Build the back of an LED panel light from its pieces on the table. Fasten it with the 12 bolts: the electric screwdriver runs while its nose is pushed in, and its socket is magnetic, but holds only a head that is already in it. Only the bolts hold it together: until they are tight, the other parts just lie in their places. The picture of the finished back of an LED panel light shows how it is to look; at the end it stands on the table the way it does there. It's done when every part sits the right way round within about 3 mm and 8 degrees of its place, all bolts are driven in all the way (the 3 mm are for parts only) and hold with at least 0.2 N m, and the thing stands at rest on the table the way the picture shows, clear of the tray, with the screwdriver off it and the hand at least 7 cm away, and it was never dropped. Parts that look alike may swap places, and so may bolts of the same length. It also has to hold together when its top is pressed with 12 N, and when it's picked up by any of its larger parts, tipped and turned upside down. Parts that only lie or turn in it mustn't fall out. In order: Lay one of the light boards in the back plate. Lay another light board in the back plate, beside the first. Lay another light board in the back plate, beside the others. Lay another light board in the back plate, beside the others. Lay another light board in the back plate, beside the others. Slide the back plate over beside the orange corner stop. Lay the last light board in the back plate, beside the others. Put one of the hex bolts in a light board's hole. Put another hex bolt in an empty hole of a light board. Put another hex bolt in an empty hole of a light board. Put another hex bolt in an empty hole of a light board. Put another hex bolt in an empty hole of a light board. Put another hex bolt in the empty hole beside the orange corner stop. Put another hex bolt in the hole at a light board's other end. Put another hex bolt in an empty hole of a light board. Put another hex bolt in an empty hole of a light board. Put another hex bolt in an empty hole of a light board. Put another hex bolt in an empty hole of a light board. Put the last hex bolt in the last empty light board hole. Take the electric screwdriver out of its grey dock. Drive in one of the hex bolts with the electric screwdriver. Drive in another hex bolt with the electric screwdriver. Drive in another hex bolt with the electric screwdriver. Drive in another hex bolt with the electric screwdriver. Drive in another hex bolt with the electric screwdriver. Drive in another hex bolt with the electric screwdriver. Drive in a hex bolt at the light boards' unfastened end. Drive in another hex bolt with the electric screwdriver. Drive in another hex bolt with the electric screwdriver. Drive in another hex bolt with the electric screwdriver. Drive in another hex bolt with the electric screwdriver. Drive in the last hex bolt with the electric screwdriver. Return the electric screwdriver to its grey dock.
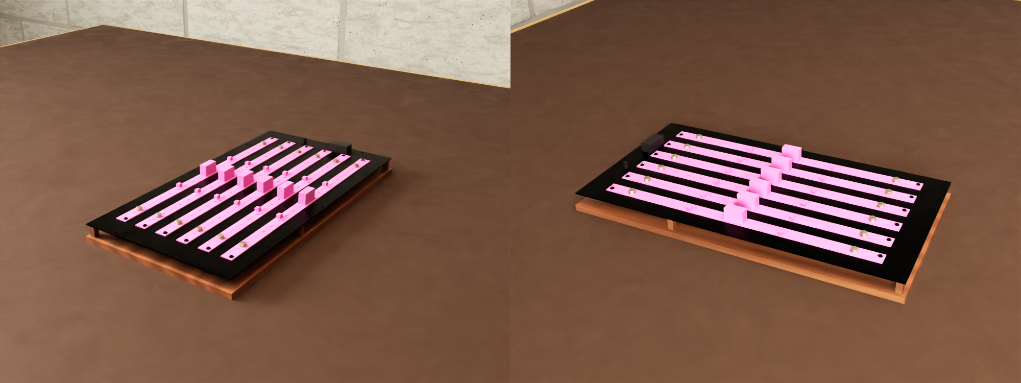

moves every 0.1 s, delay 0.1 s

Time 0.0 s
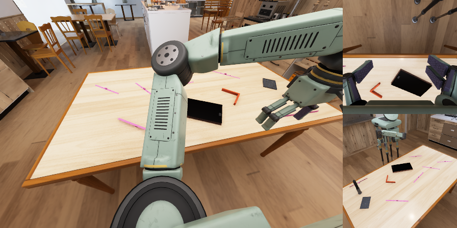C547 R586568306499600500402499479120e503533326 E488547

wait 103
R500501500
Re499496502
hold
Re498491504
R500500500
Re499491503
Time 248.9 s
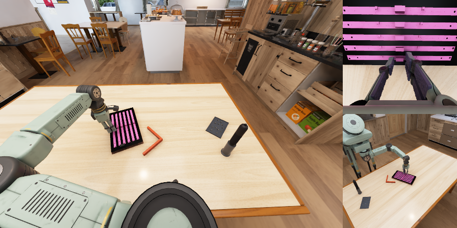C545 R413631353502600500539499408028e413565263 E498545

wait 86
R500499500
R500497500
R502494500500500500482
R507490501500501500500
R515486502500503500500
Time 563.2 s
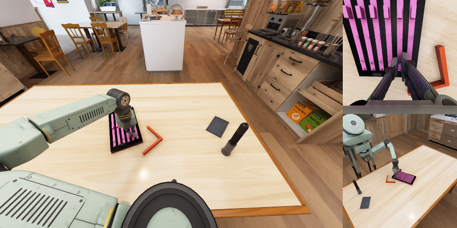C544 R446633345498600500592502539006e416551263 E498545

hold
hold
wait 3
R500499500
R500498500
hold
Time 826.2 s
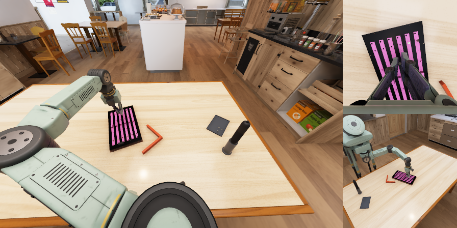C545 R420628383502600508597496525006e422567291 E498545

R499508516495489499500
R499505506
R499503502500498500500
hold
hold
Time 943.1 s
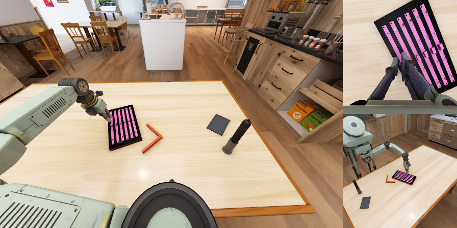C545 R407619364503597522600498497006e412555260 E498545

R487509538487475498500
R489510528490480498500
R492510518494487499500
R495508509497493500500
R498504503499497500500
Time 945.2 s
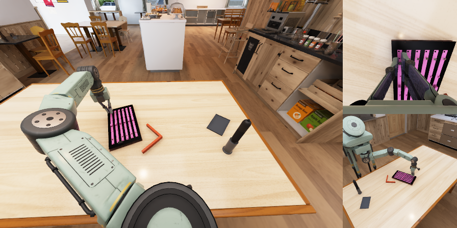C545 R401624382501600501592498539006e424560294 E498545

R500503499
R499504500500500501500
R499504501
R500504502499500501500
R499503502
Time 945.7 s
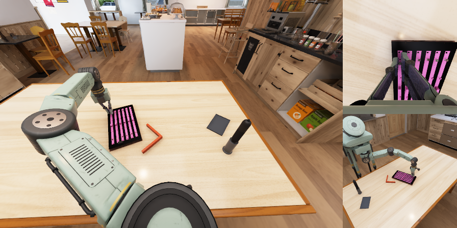C545 R400626382500600501592499539006e424561295 E498545

hold
hold
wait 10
R501500501
R500500502500500501500
hold
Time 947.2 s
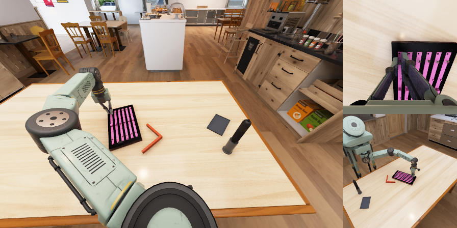C545 R400626383500600500592500539006e425561296 E498545

hold
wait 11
R500501500
hold
R499502501
R499502501
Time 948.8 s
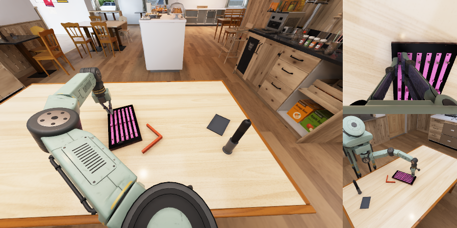C545 R400627383499600500592501539006e425561296 E498545

R500502500
R500501499
R500502499
R500502500
R500503500
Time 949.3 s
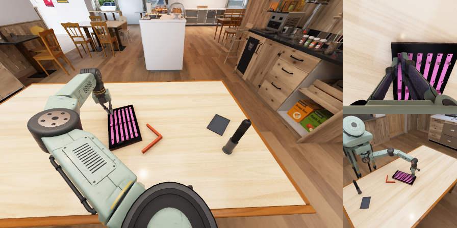C545 R400628383499600500592501539006e425562296 E498545

R500502500
R500502500
R500502501
hold
R500500500
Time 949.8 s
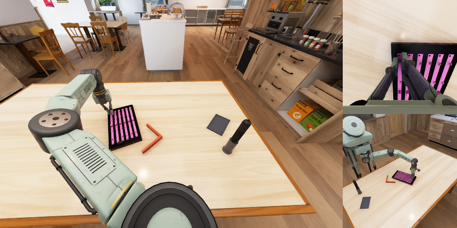C545 R400628383499600500592501539006e425562296 E498545

hold
hold
hold
hold
hold
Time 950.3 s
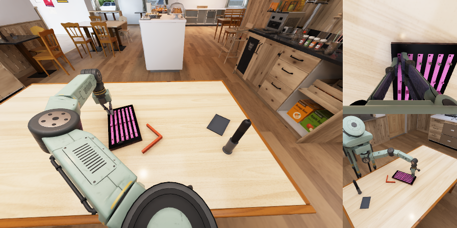C545 R400628383499600500592501539006e425562296 E498545

hold
hold
R500500500500500500503
hold
hold
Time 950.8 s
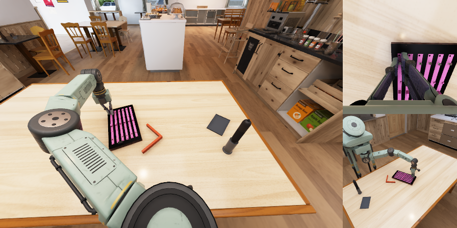C545 R400628383499600500592501539008e425562296 E498545

hold
hold
hold
R500500500500500500503
hold
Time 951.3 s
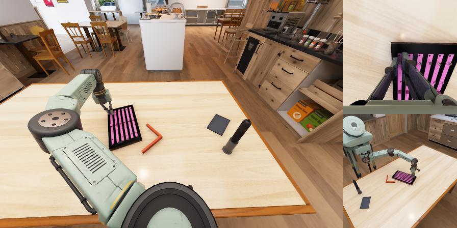C545 R400628383499600500592501539009e425562296 E498545

hold
hold
hold
hold
hold
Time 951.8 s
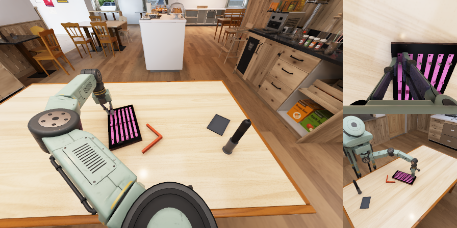C545 R400628383499600500592501539011e425562296 E498545

hold
hold
hold
hold
hold
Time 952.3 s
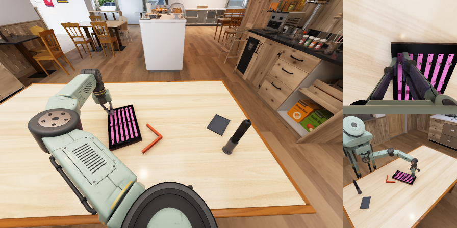C545 R400628383499600500592501539011e425562296 E498545

hold
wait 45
R501499500
R502496500
R506492499500500500540
R515487498500500500540
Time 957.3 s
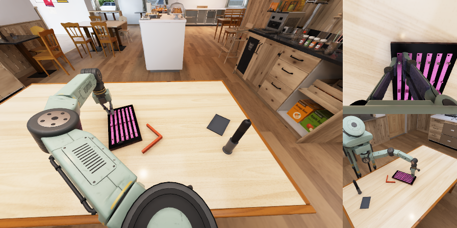C545 R401626383499600500592501539013e424561295 E498545

R524483496500500500540
R533482493500500500535
R540482492
R543483492
R545482493
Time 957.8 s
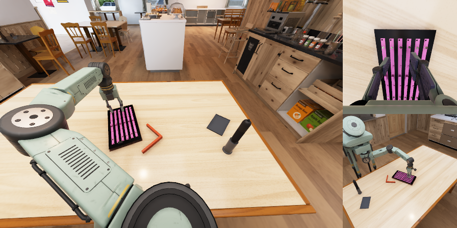C545 R420617379498600501592501539057e423551289 E498545

R546482494
R549481494e502492498
R549481492e501497499
R547481491e500503501
R544482492
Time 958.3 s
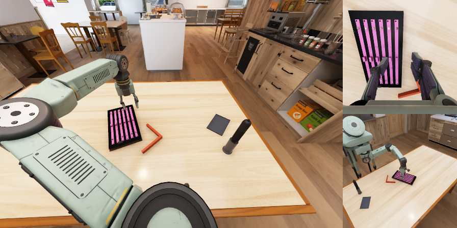C545 R445607375498600501592501539057e424547287 E498545

R542484493e505495506
R544484493e505497509
R546484493e505503512
R546484493
R547484492
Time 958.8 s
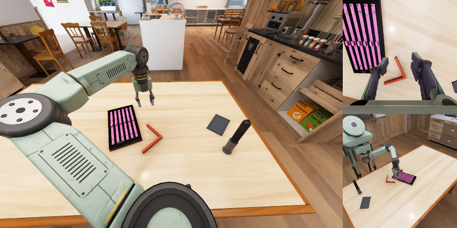C545 R469599371498600501592501539057e427546292 E498545

R547484492
R547485493
R547485493e514502520
R548485492e515506522
R548487492
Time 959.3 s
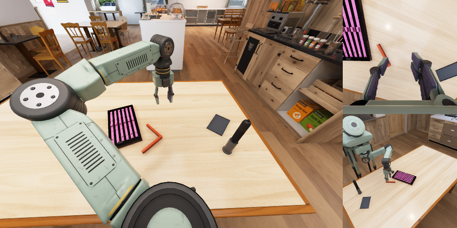C545 R495590367499600501592501539057e436543301 E498545

R547487492
R546487494500500499500
R546487494
R546487494e526502523
R547488492e528506525
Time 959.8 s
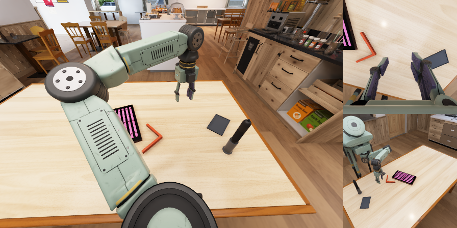C545 R520582364499600501592501539057e449538311 E498545

R548490492
R549489492
R550489491
R548491492
R547491493
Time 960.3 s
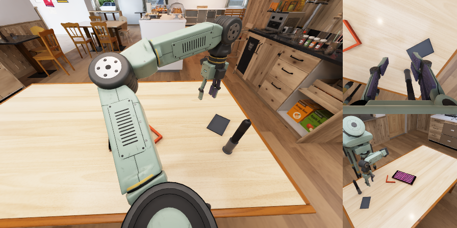C545 R546577359499600501592501539057e468535320 E498545

R548490493e540506517
R548490492
R547492491e541502510
R547490489
R547491486
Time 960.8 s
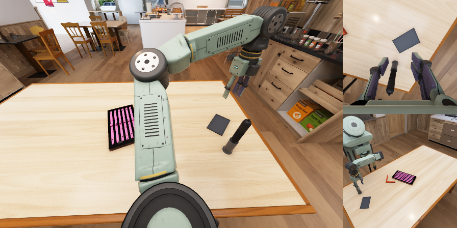C545 R572571354499600501592501539057e490535326 E498545

R546491483
R544492480500500499500
R543494476
R541495474
R541495472
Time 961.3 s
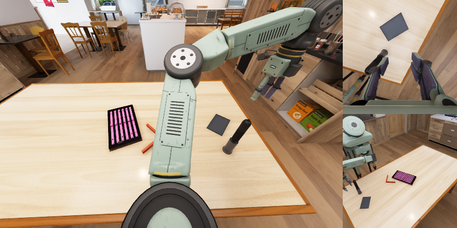C545 R596568343499600500592501539057e512533324 E498545

R540495471
R541496468
R539497468
R536496470
R530496475
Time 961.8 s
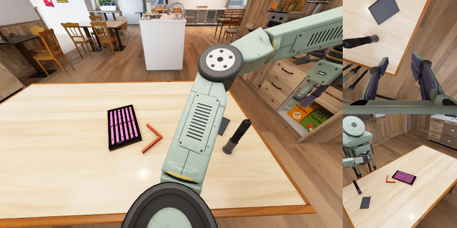C545 R616565327499600500592500539057e531531317 E498545

R523497481
R514498490
R507499496
hold
hold
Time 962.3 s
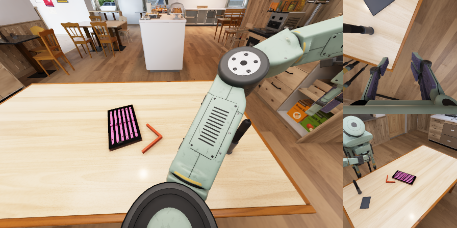C545 R624564321500600501592500539057e538532314 E498545

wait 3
B500504500
B500510500
B500517500
B500523500
B500529500
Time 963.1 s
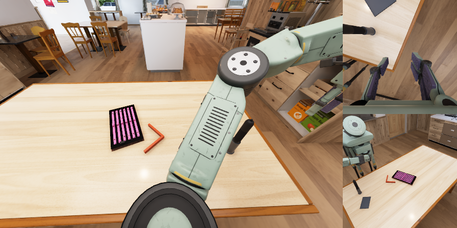C546 R620565319500600500592500540057e534532311 E498545

B500534499
B500537499
B500539500
B500540500
B500540500
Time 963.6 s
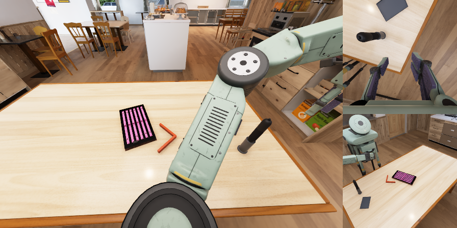C545 R621564321500600501592500539057e536531314 E498545

B500540499
B500537500
B500535500
B500530500
B500525499
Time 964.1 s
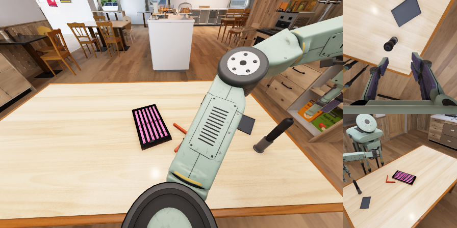C545 R619563320500600501592500539057e532530313 E498545

B500519499
B501512500
B501506500
hold
hold
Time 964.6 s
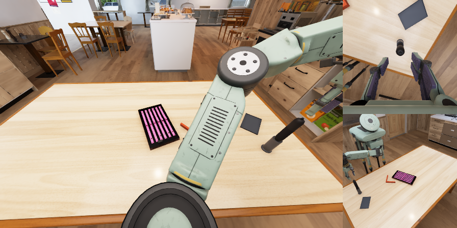C545 R624565322500600500592500539057e538533314 E498545

hold
hold
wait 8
R500501500
R499503500
R498506501
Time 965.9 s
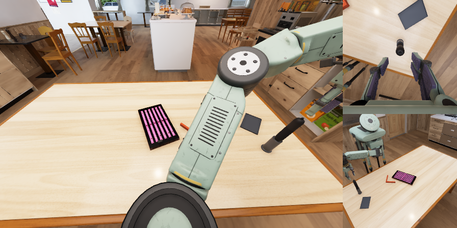C545 R624566321500600501592500539057e538533315 E498545

R498510501
R498512501
R498511501
R498507502
hold
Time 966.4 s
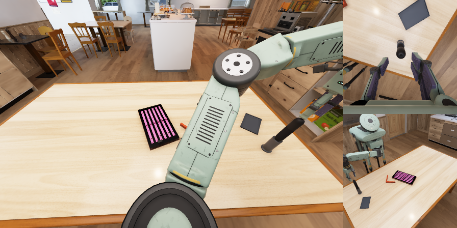C545 R622571322500600501592500539057e536534317 E498545

hold
hold
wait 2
E497500
E481500
E453500
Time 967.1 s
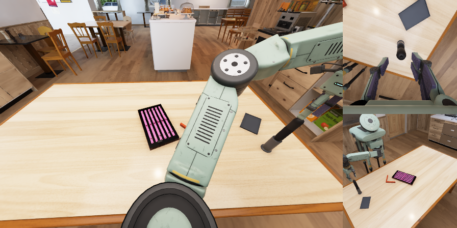C545 R622571322500600501592500539057e535534317 E497545

E426500
E414500
E424500
hold
hold
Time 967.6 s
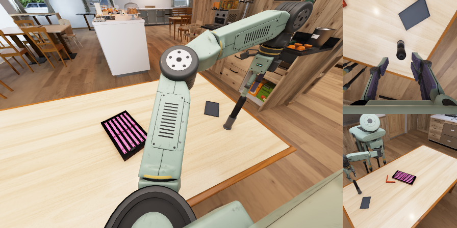C545 R584570357500600500573500568057e505534322 E475545

hold
hold
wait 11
R500501500
R500504501
R500508501
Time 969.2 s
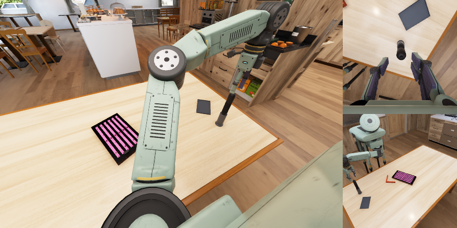C546 R570575362500600500568500573057e493538322 E474545

R499514501
R500519501
R501523501
R502526501
R500530501
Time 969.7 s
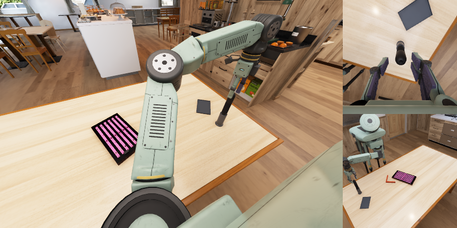C546 R570584363500600500568500573057e491542325 E474545

R499532501
R500529501
R501527501
R501519501
R500511500
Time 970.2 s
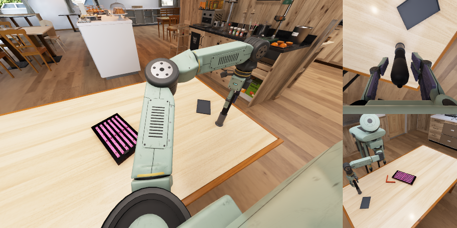C546 R571599364499600500568500573057e489547327 E474545

R500505500
hold
R500500500
R500499500500500500460
R500499500500500500460
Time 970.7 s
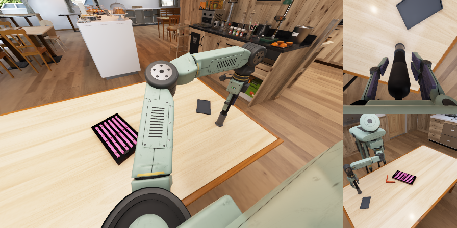C546 R571602364500600500568500573056e488549328 E474545

R500500500500500500460
R500500500500500500460
R500500500500500500460
hold
hold
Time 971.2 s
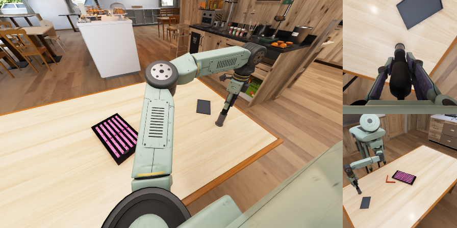C546 R571602364500600500568500573031e488549328 E474545

hold
hold
hold
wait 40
R500496500
R500491500
